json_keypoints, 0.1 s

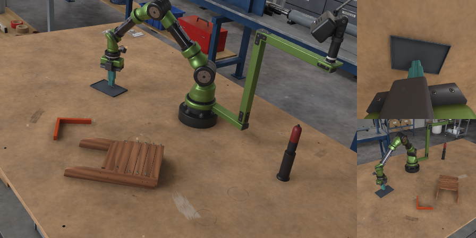R 182 -404 790, 0 0 -100, 58 -81 0, 0. Camera 1159 1131 1696, -59 -63 -51, -77 62 11
{"arm": {"points": [182.4, -403.2, 909.9, 176.0, -395.5, 789.9, 187.7, -411.8, 790.0]}}

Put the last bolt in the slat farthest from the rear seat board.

{"arm": {"points": [190.1, -399.3, 927.5, 179.5, -385.3, 807.6, 199.9, -413.7, 807.5]}}
